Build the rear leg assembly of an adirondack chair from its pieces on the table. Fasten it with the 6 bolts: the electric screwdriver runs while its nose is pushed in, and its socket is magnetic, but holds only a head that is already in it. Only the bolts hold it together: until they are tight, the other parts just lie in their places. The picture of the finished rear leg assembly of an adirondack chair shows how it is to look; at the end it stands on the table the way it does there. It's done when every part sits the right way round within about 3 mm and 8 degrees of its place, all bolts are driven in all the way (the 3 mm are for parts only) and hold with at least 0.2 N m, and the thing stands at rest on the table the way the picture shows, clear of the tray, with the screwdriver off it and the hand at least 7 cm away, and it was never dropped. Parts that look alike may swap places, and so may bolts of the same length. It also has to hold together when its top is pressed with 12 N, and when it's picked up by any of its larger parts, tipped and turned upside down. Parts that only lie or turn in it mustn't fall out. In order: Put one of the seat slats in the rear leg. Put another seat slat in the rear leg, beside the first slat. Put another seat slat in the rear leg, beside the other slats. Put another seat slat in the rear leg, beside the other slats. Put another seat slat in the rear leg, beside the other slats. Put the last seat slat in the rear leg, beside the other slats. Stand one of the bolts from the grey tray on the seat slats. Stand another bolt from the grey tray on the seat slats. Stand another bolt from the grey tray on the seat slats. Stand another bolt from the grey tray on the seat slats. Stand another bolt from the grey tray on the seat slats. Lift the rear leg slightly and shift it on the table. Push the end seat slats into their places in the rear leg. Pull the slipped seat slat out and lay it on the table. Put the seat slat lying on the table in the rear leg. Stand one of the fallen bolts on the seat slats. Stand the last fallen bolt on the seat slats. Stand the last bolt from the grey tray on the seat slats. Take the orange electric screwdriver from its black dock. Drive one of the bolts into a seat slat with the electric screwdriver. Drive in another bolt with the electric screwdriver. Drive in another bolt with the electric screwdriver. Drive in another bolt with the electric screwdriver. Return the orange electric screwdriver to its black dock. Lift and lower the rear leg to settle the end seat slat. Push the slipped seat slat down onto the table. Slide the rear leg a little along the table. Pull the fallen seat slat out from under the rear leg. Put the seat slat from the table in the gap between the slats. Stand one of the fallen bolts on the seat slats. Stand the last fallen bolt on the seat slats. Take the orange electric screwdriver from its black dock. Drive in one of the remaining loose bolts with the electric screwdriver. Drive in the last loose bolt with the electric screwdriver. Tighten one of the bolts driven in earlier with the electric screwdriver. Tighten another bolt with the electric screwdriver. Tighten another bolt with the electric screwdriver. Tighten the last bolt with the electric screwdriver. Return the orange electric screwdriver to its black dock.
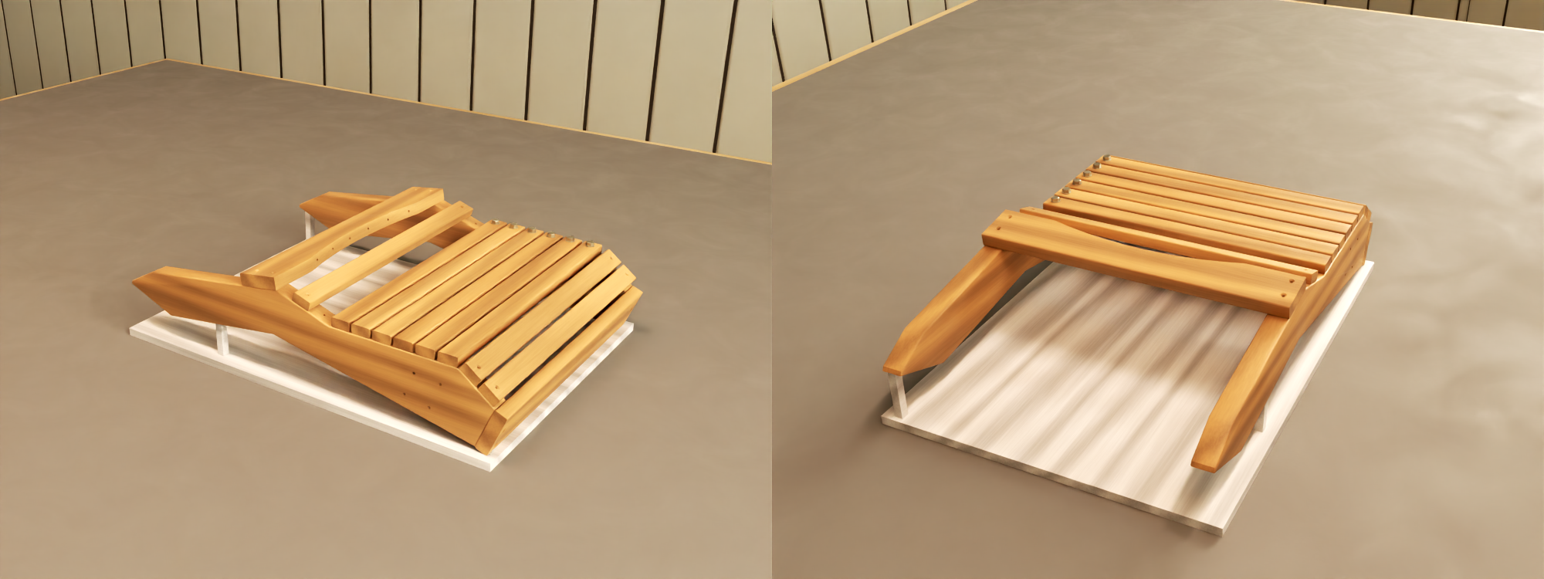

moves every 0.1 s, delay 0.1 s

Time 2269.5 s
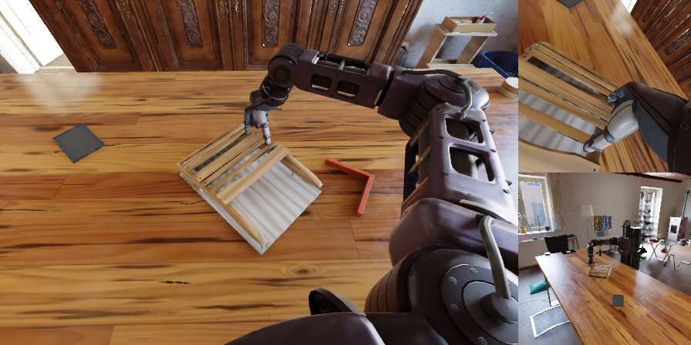C554 R501604357503595468438527574053t513495605i513584605m505536562r492534556l482532550e571556320 E476553

R501500500
hold
R501500501
hold
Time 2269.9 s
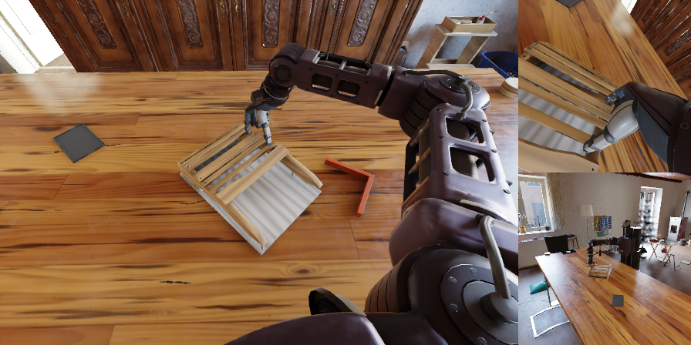C554 R502604357503595468438527574053t513495605i513584605m505536562r492534556l482532550e571556320 E476553

R501500501
hold
R501500500
R501500500
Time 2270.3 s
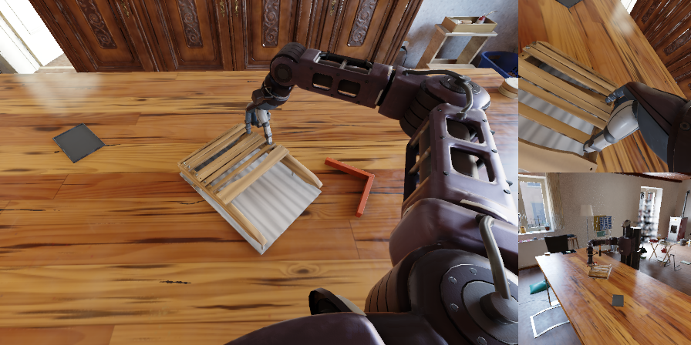C554 R502604357503595468438527574053t513495605i513584605m505536562r492534556l482532550e571556320 E476553

R501499500
hold
R500500501
R500500501
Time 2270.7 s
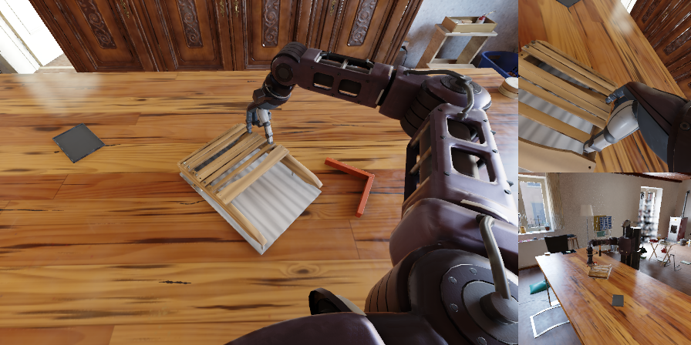C554 R502604358503595468438527574053t513495605i512584605m505536562r492534556l482532550e572556320 E476553

hold
R501500500
hold
R501499500
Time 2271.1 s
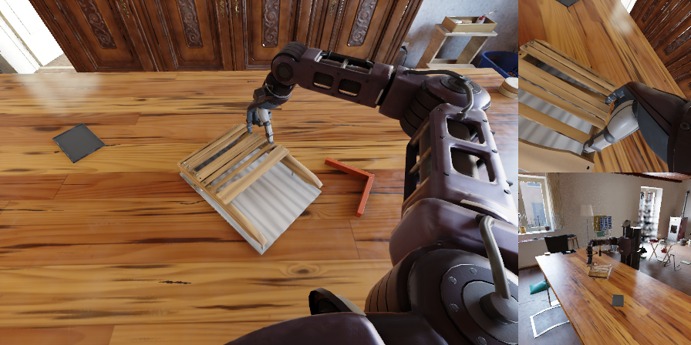C554 R503604358503595468438527574053t513495605i512584605m505536562r492534556l482532550e572556320 E476553

R500499500
hold
hold
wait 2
Re496535497
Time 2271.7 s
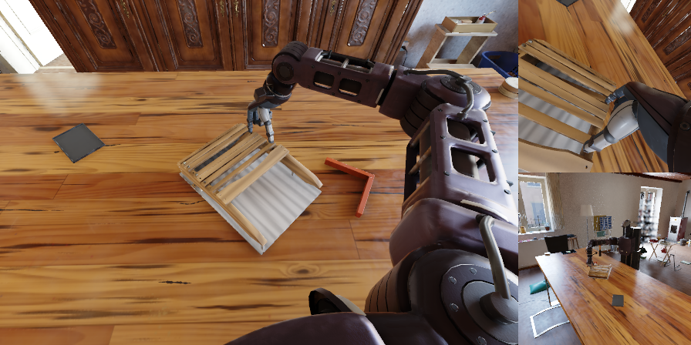C554 R503604359503595468438527574053t513495605i512584605m505536562r492534556l482532550e572556320 E476553

hold
hold
hold
hold
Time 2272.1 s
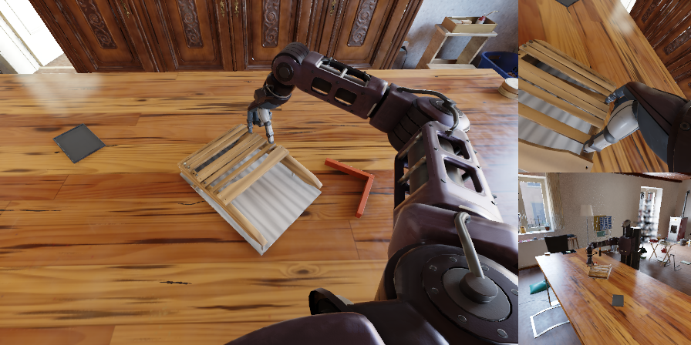C554 R503605358503595468438527574053t513495605i512584605m505536562r492534556l482532550e571565319 E476553

hold
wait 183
R500499500
R501499501e501496500
R501499502
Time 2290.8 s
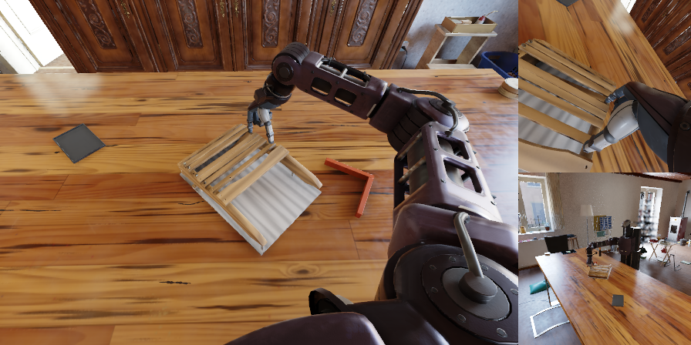C554 R503604359503595468438527574053t513495605i512584605m505536562r492534556l482532550e570565319 E476553

R502500502e502493501
R501501501
R501502500
Re501495500
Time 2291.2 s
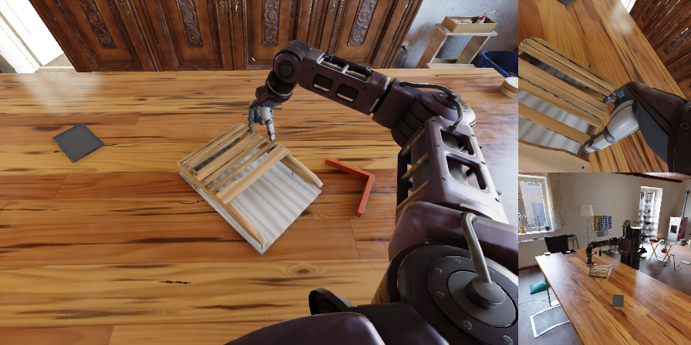C554 R504604360503595468438527574053t513495605i512584605m505536562r492534556l482532550e571562320 E476553

R499501499
R499500499
hold
hold
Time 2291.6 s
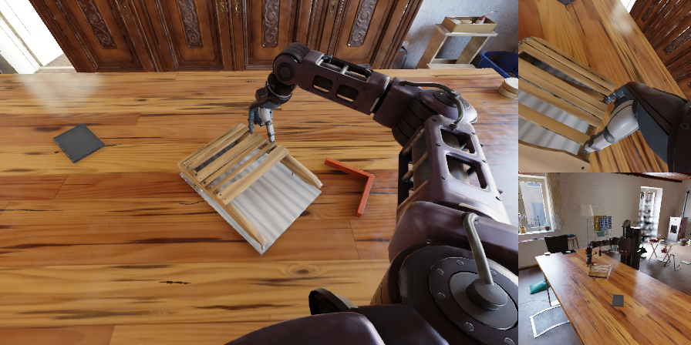C554 R504605360503595468438527574053t513495605i512584605m505536562r492534556l482532550e571562320 E476553

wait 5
R499500498
R499499497
hold
R499499498
hold
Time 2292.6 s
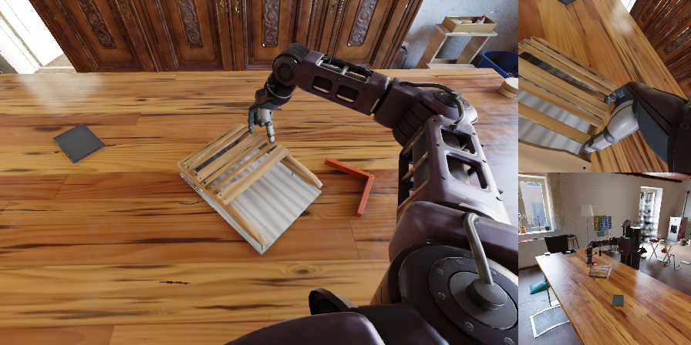C554 R504605359503595468438527574053t513495605i512584605m505536562r492534556l482532550e571562319 E476553

R498499498
R498499498
R498499498
hold
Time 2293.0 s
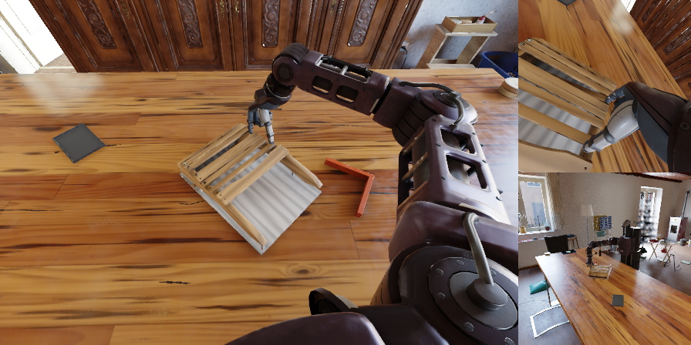C554 R503605359503595468438527574053t513495605i512584605m505536562r492534556l482532550e571562320 E476553

R499500498
R498500498
hold
R498499498
Ri501500500
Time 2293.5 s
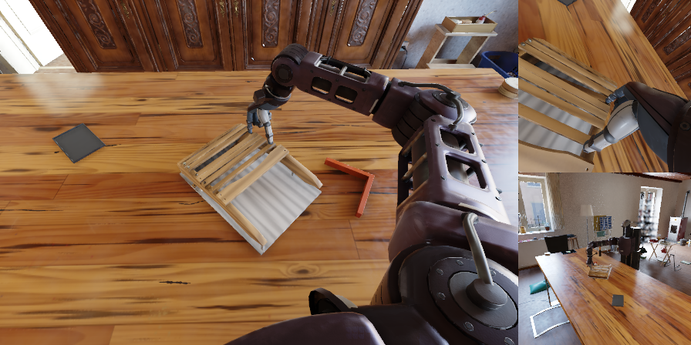C554 R503605359503595468438527574053t513495605i512584605m505536562r492534556l482532550e571562320 E476553

R499500498
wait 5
Ri502499500
hold
hold
Ri502499501
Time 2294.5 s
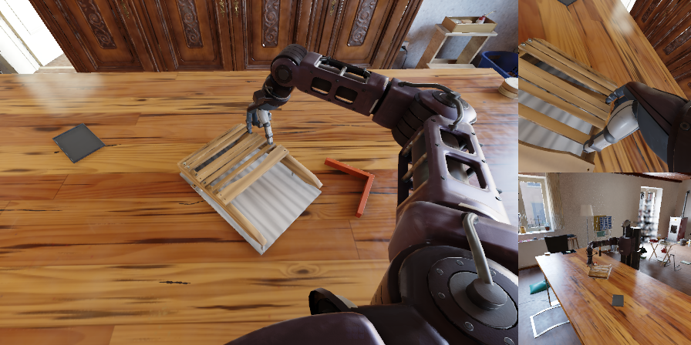C554 R503605358503595468438527574053t513495605i512584605m505536562r492534556l482532550e571562320 E476553

hold
hold
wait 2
Ri502499501
hold
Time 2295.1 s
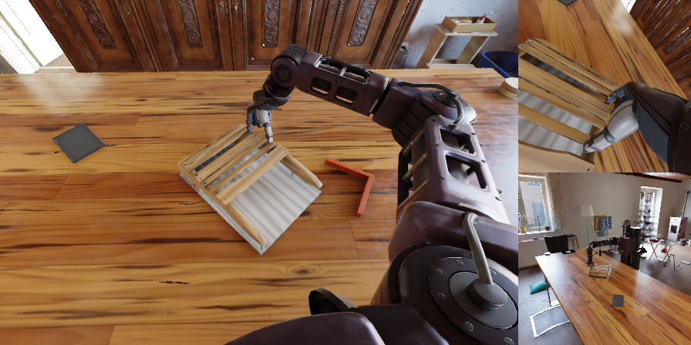C554 R503605358503595468438527574053t513495605i512584605m505536562r492534556l482532550e571562320 E476553

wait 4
Ri502499499
Ri502500499
Ri501500499
R499499498i501501499
Ri501501498
Ri501503498
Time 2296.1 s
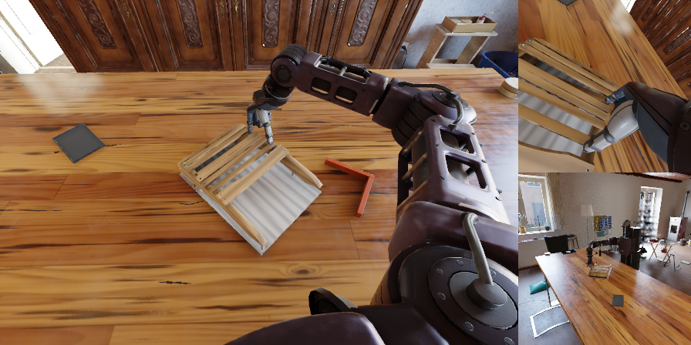C554 R503605358503595468438527574052t513495605i513582606m505536562r492534556l482532550e571562320 E476553

Ri502504497
Ri502504498
hold
Ri502502500
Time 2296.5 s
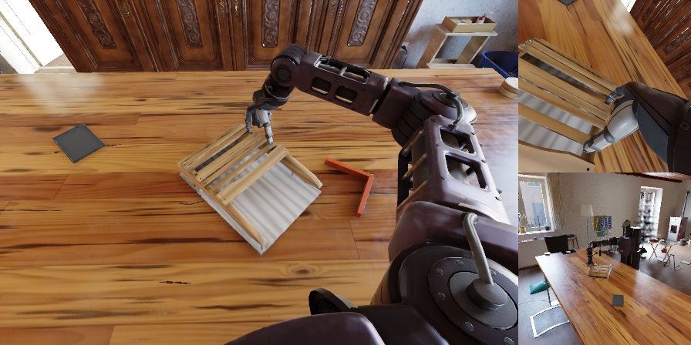C554 R502605358503595468438527574054t513495605i512585603m505536562r492534556l482532550e571562320 E476553

Ri502501501
hold
Ri502500502
Ri502499501
Ri501498501
hold
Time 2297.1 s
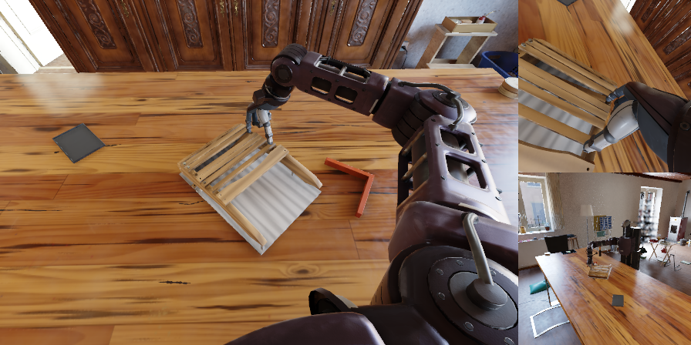C554 R502605358503595468438527574054t513495605i513586605m505536562r492534556l482532550e571562320 E476553

Ri500497501
hold
Ri500496501
hold
Ri500496501
Ri500495501
hold
Ri500495502
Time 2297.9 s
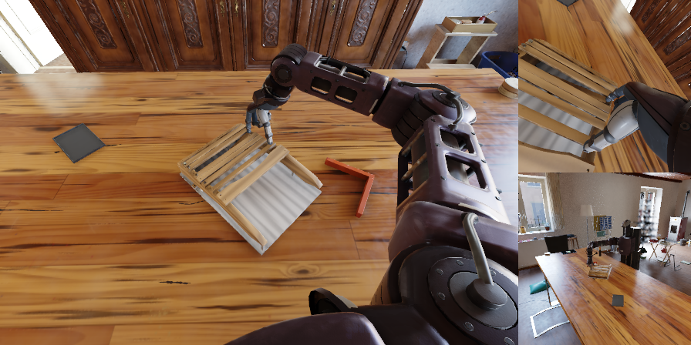C554 R502605358503595468438527574054t513495605i513586605m505536562r492534556l482532550e571562320 E476553

hold
hold
Ri499497501
hold
hold
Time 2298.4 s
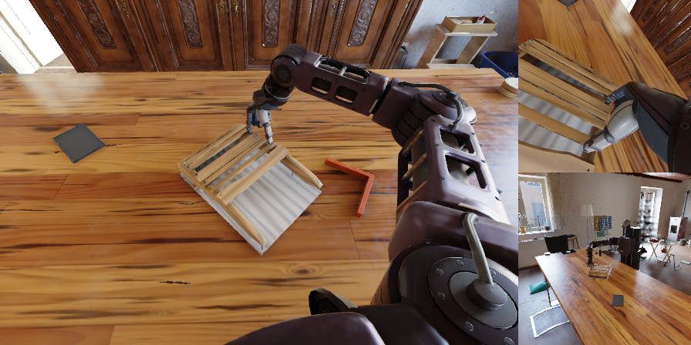C554 R503605358503595468438527574053t513495605i513583606m505536562r492534556l482532550e571562320 E476553

hold
hold
Ri500498500
Ri500498500
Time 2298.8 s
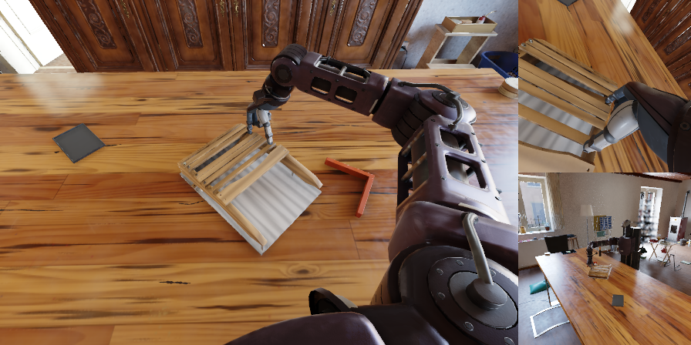C554 R502605358503595468438527574052t513495605i512583606m505536562r492534556l482532550e571562320 E476553

Ri500498499
Ri500503499
Ri500505498
Ri500506498
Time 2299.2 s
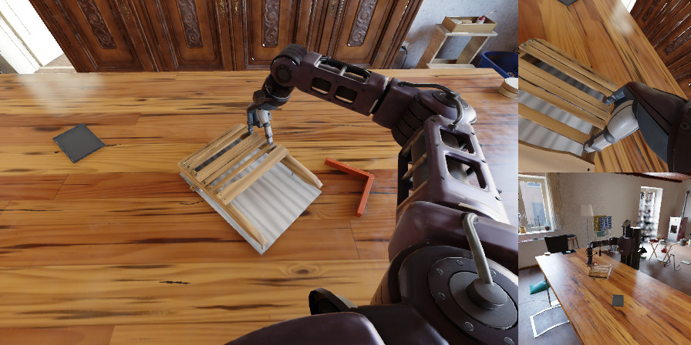C554 R503605358503595468438527574050t513495605i513579607m505536562r492534556l482532550e571562320 E476553

hold
Ri500504499
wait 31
R500499500
R501496500
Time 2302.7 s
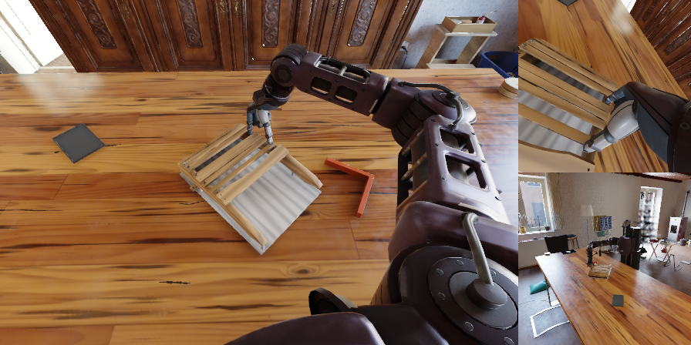C554 R502605358503595468438527574052t513495605i513582606m505536562r492534556l482532550e571562320 E476553

R501493501e501492500
R502489501
R503487501
R508489501503499503500
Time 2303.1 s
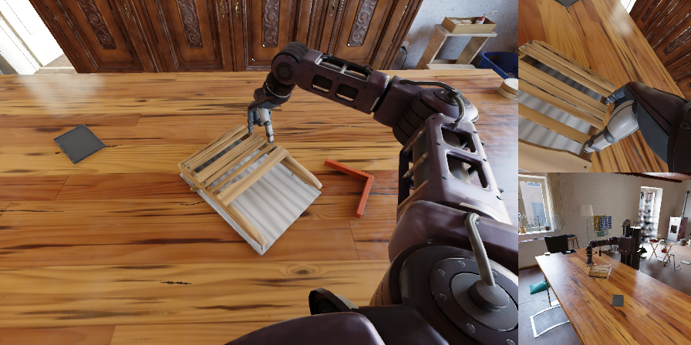C554 R503604359503595468438527574052t513495605i513582606m505536562r492534556l482532550e571561320 E476553

R515493500506497508500
R522499499508496512500
R526501498509495514500
R523505497508495513500
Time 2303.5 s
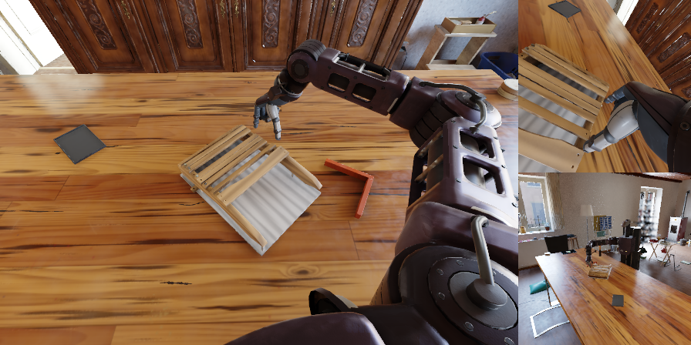C554 R508602360496597474434517573052t513495605i513582606m505536562r492534556l482532550e579561315 E476553

R517508498507497510500
R509512498504498506500
R503514499
R499516499
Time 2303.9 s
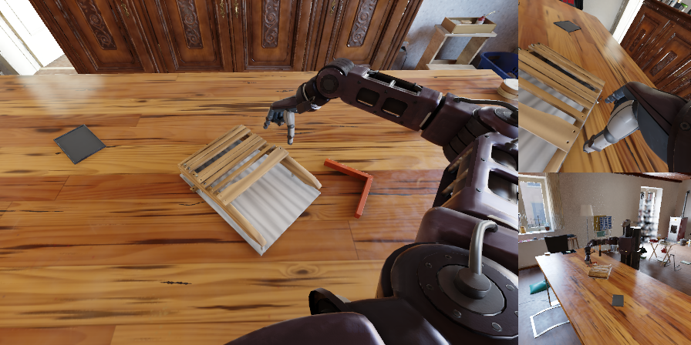C554 R515605359483597483429500571052t513495605i513582606m505536562r492534556l482532550e588562308 E476553

R498517499
R498516498
R499515497
R498511497
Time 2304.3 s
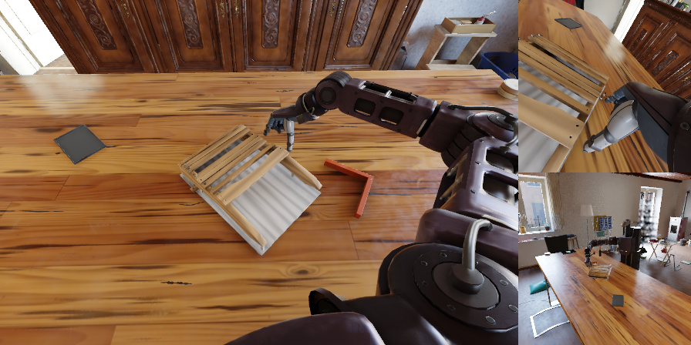C554 R515611359483597483429500570052t513495605i513582606m505536562r492534556l482532550e588564308 E476553

R496507496
R495503496
R496500496
hold
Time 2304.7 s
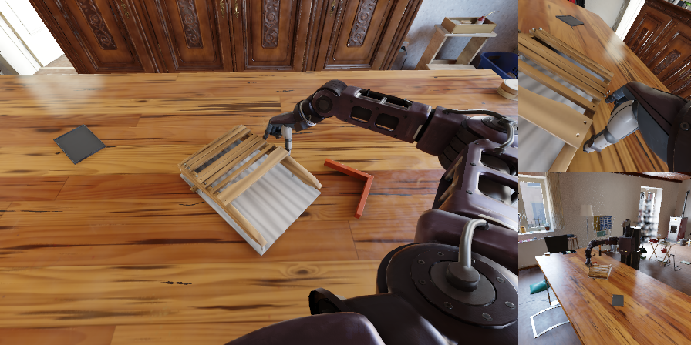C554 R514615358483597483429500570052t513495605i513582606m505536562r492534556l482532550e587565308 E476553

hold
hold
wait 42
R499500498
R498500497
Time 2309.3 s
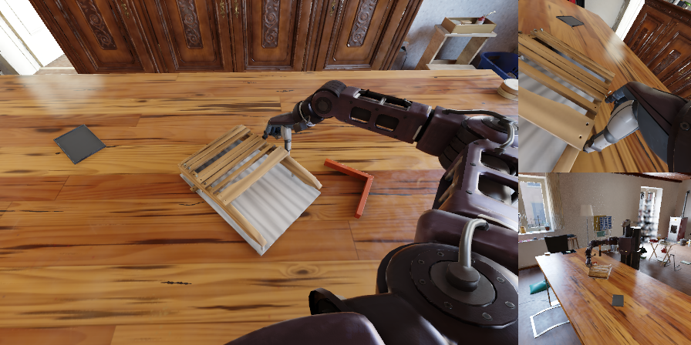C554 R514615358483597483429500570052t513495605i513582606m505536562r492534556l482532550e588565308 E476553

R498500497
R498499497
R498499497
R498499498
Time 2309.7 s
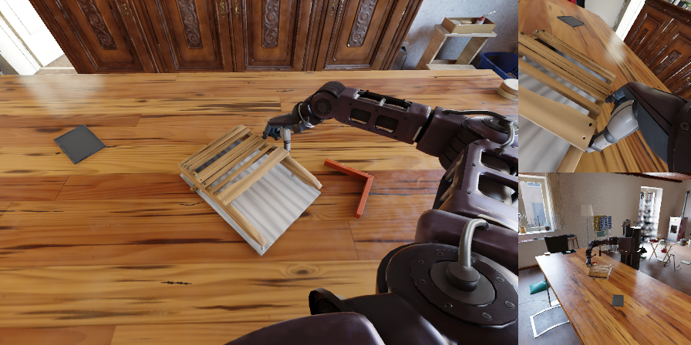C554 R513615357483597483429500570052t513495605i513582606m505536562r492534556l482532550e588565308 E476553

R497499498
R497499498
R497499497t501502501
R497500497t501508501i500496501m500500499r500500499l500501499
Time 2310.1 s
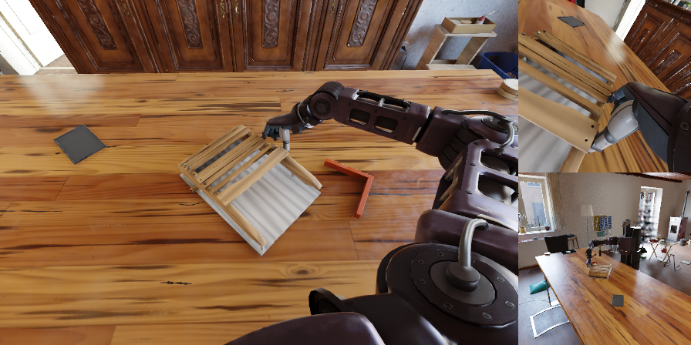C554 R512615356483597483429500570052t512495604i512582606m505536562r492534556l482532550e587565308 E476553

R497500496t502513502i501490502m500500497r500500497l501500498
R496500496t502519501i501484502
R495500495t503516501i502485502m500500497l501500498
R494501494t502508500i501492500m500500497r500500498l501500498
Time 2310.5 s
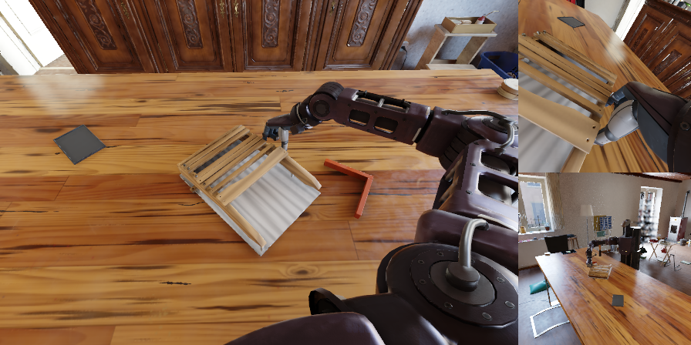C554 R512614356483597483429500571033t511508606i512571608m505536559r492534553l483532548e587565307 E476553

R493501494t502498500i501501499r500500498
R493501494t502492500i501507499m500500497r500500498l500500498
R499499499500500500500t502490500i501511499r500500498l500500498
R501501500t502490499i500512498m500501498r500501498
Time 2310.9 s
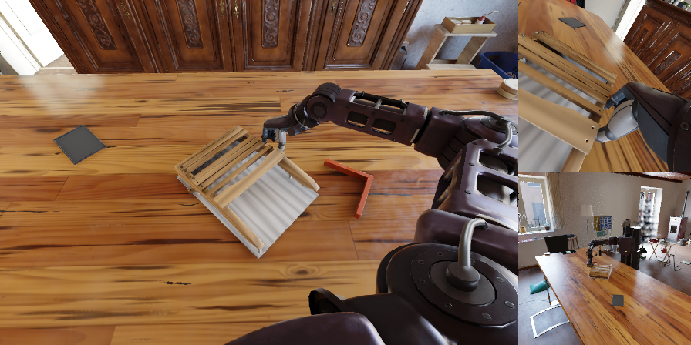C554 R510614354483597483429500571030t511509606i513567608m505536556r492534551l483533546e587565308 E476553

R501500501m500501500l500501499
hold
Rm500500501r500501500
hold
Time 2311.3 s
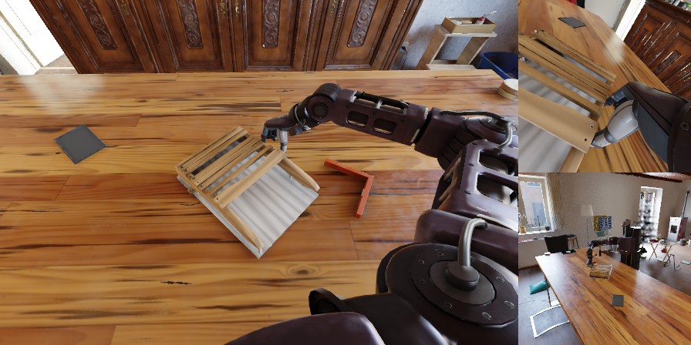C554 R511615355482597483429500571042t513501605i513574608m505537555r492535549l483533545e587565308 E476553

Ri500505499m500500501
Rt500498500i500506499r500500501l500500501
Rm500500502
Rt500495499i500508498m500499504r500499504l500500503
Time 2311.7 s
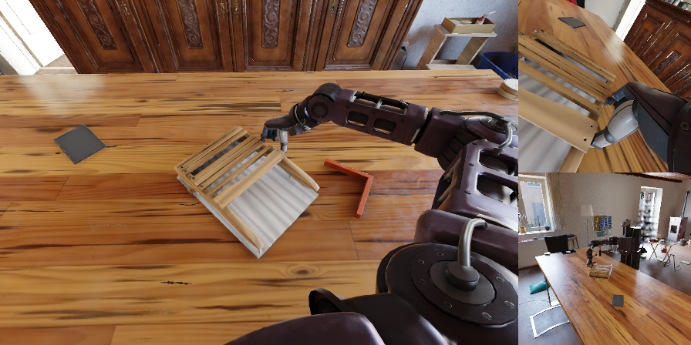C554 R511615355482597483429500571045t513500605i513577607m505537556r492535550l483534545e587565308 E476553

Rm500500505r500499505l500499504
Rm500500505l500499504
Rt500498500i500503499
Rr500500501
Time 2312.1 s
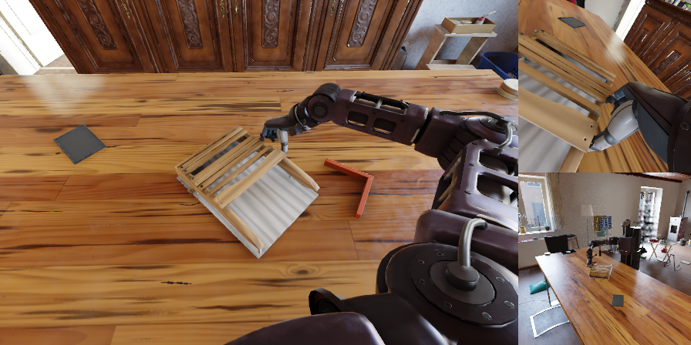C554 R511615355482597483429500571050t512496604i513581606m505537562r492534555l483533549e587565308 E476553

hold
hold
hold
hold
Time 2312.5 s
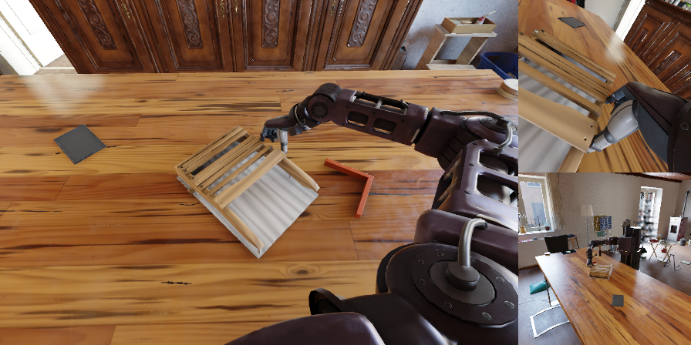C554 R511615355482597483429500571051t512495605i513580606m505537563r492534555l483532550e587565308 E476553

hold
hold
hold
hold
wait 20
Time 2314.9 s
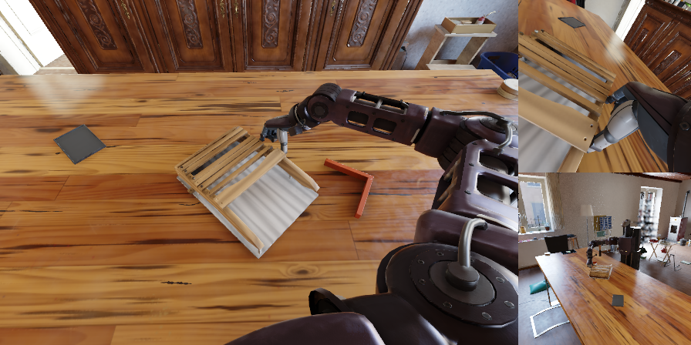C554 R511615355482597483429500571051t512495605i513580606m505537563r492534555l483532550e587565308 E476553

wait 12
R499500499
R498500498
hold
R497500497
R497498497
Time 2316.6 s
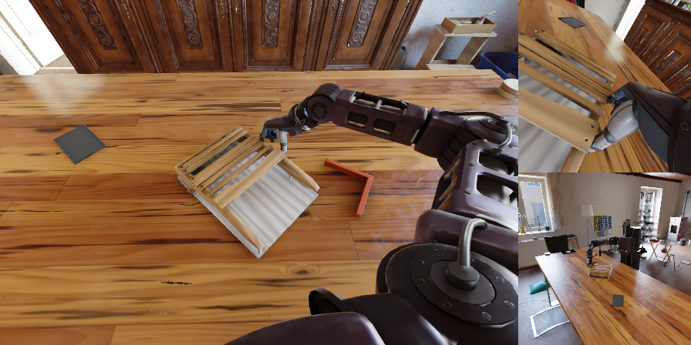C554 R511615355482597483429500571051t512495604i513580606m505537563r492534555l483532550e587565308 E476553

R497498497i500504499
R497498497t502500500i501505498
R496499496
R496499496i501504498
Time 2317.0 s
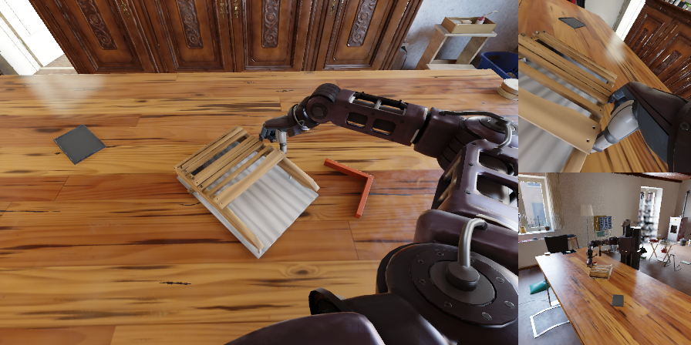C554 R510614354483597483429500571052t510495604i512582606m505537563r492534555l483532550e587565308 E476553

R496499495t504500500
R496501495t505500500i502504498
Ri502503498
R496502496t506500500i502503498
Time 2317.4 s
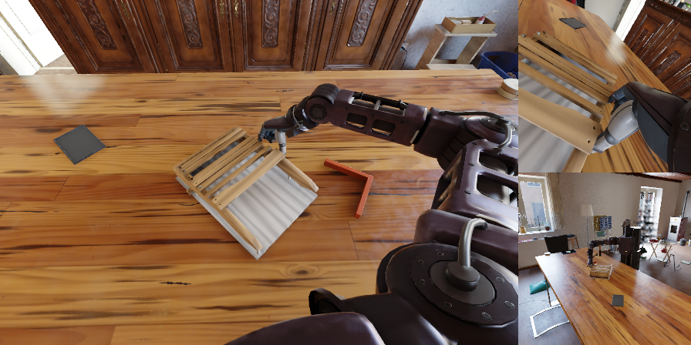C554 R509614353483597483429500571052t510495604i512582606m505537563r492534555l483532550e587565308 E476553

R495501495i502503498
R495501495t507500501i502503498
R495500495i501502498
Ri501502499
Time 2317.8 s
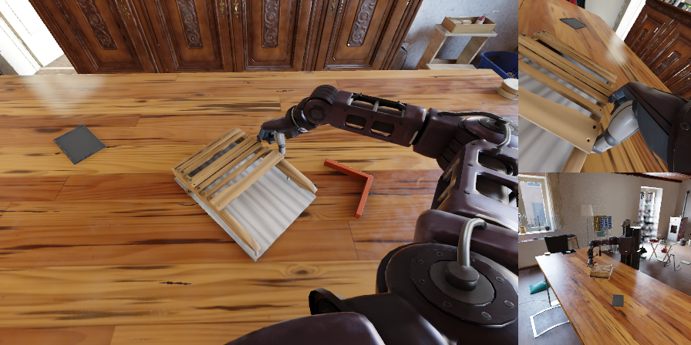C554 R509614353482597483429499571053t511495604i512583606m505537563r492534555l483532550e587565308 E476553

R496500496i501501499
R496500496t505501501
R496500495
R496500495
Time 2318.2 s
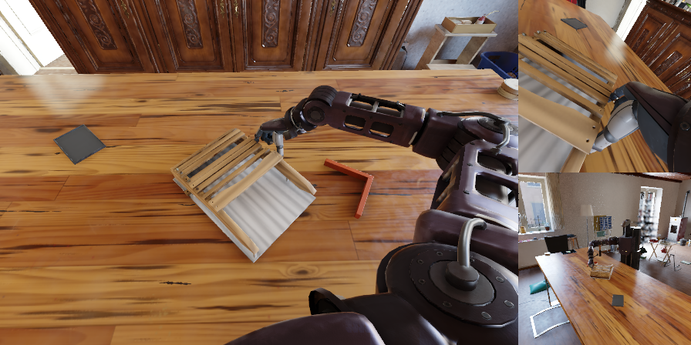C554 R508615352483597483429500571054t511494605i512584605m505537563r492534555l483533550e587566308 E476553

R496500496t505501500i501500501
R496500496t506501500
R495500496t506501500i502499501
R495500496t506501500
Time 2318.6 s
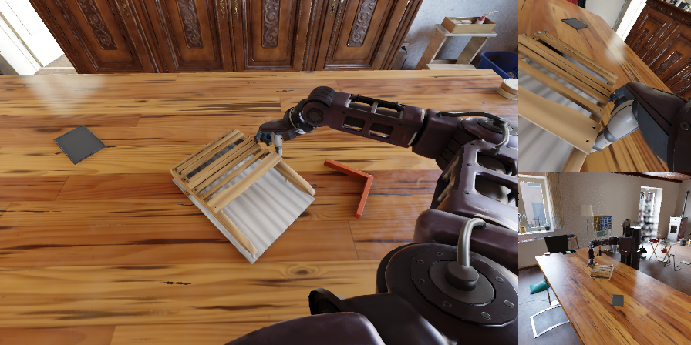C554 R507615351483597483429500571054t511495604i512585605m505537563r492534555l483533550e587566308 E476553

R495501496t505501500
R496501495t504501500
hold
R497500495
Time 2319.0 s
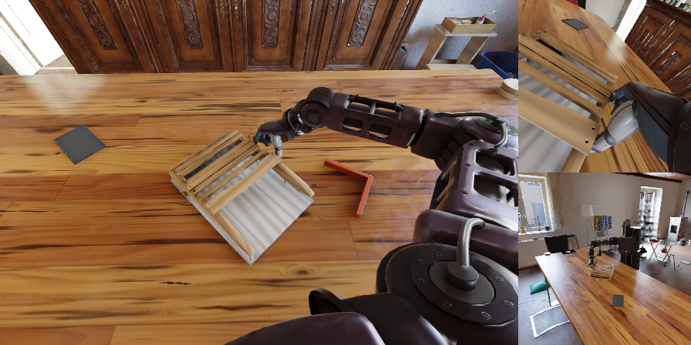C554 R507615351483597483429500571053t511495604i512584605m505537563r492534555l483533550e586566308 E476553

R496500495i502499500
R496500495t505500501
R495500495
hold
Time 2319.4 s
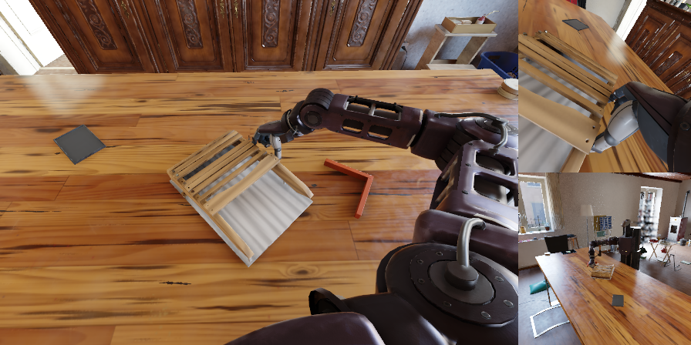C554 R506615350483597483429500571053t511495604i512584605m505537563r492534555l483533550e586566308 E476553

R495500496
R496500496
R495500495i503500500
Ri502500500
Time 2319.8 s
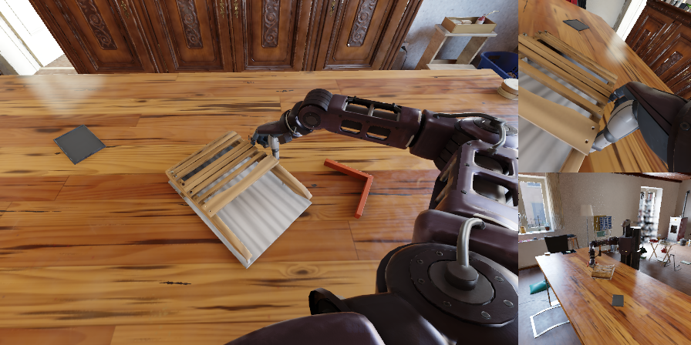C554 R505615349483597483429500571053t512495605i512583605m505537563r492534555l483533550e586566308 E476553

hold
Rt503501500
hold
hold
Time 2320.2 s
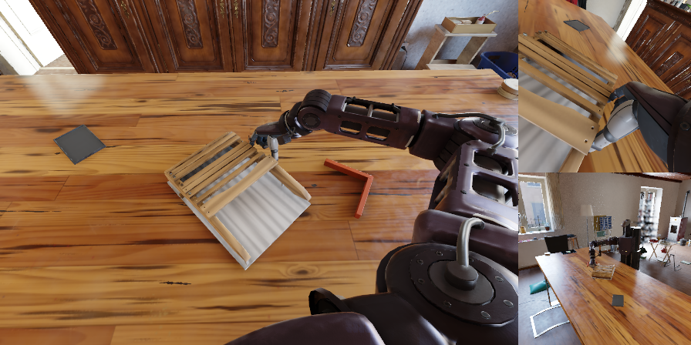C554 R505615349483597483429500571053t512495605i512583605m505537563r492534555l483533550e586566308 E476553

Ri502501501
Rt504501500
hold
hold
